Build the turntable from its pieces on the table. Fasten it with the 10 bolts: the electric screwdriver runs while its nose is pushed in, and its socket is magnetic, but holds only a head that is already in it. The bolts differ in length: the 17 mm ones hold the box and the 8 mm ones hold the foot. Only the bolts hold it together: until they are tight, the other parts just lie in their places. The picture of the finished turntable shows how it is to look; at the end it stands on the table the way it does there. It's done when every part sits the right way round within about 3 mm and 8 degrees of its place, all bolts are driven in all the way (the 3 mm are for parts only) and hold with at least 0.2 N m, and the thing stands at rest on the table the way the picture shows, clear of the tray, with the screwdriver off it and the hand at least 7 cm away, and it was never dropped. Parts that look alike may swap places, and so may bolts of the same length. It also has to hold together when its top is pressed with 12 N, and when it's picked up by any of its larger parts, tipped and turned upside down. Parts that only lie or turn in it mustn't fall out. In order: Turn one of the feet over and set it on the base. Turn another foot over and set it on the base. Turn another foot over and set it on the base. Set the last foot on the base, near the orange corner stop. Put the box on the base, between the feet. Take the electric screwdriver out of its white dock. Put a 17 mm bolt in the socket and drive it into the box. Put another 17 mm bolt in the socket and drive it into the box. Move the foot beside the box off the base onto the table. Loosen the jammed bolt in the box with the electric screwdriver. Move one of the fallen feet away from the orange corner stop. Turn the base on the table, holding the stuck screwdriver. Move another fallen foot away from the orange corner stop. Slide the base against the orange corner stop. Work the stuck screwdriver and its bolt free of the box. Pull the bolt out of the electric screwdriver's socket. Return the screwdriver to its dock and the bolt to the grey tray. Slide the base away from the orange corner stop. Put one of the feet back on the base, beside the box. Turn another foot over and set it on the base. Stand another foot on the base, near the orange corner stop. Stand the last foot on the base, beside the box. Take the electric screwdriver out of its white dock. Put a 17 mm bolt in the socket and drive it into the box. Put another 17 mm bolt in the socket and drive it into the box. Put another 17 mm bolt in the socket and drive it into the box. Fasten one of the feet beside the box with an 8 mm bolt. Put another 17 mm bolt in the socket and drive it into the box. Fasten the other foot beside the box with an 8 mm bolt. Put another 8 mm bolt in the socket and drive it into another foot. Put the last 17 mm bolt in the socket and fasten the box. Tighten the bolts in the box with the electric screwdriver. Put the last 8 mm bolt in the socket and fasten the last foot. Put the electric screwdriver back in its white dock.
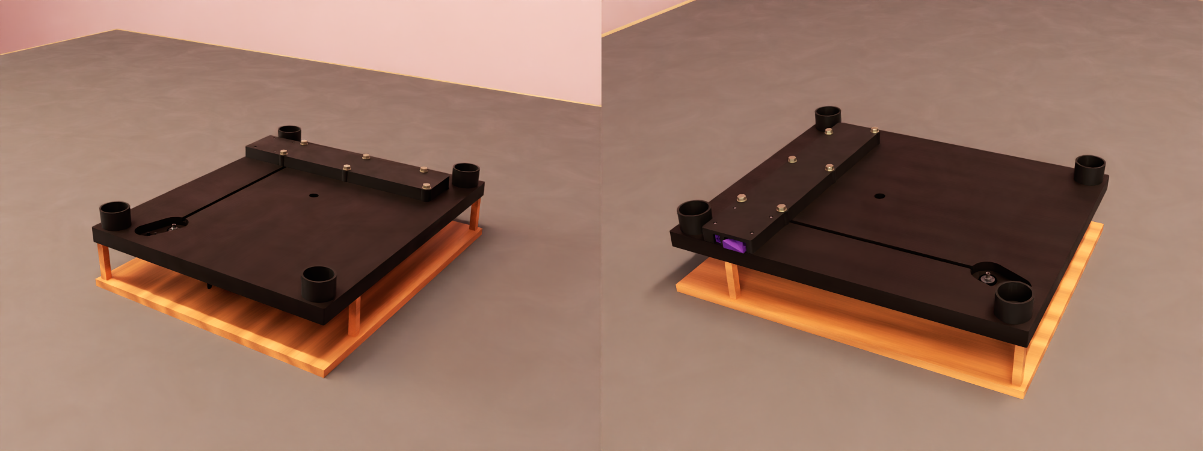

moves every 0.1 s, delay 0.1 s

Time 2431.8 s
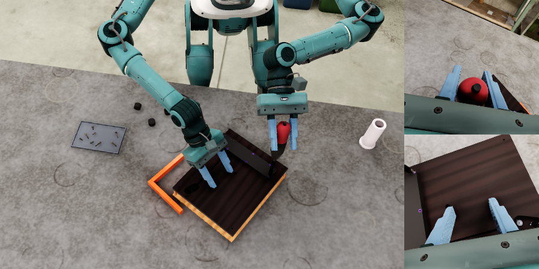C557 R516753378542578454428498430056e442702457 L551707371503551414400496494035e608690460

hold
hold
hold
hold
